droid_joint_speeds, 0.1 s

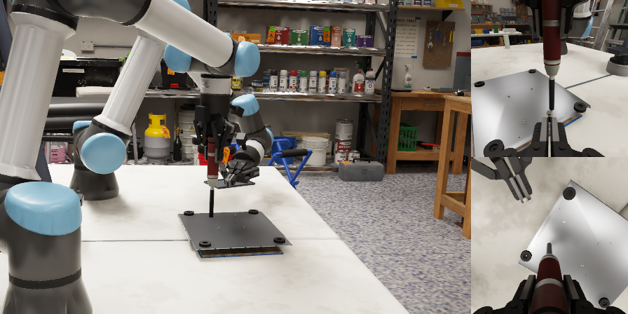R joints 45 17 92 109 90 6, 389 95 200, 0 0 -100, 62 -78 0, 32. L joints -14 25 112 69 44 16, 451 203 102, -45 -85 -26, -88 47 0, 2. Camera 232 -1391 485, 14 97 -19, 99 -13 4

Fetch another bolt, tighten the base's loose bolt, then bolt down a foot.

[0.00, 0.00, 0.00, 0.00, 0.00, 0.00, 0.74, 0.00, 0.00, 0.00, 0.00, 0.00, 0.00, 1.00]
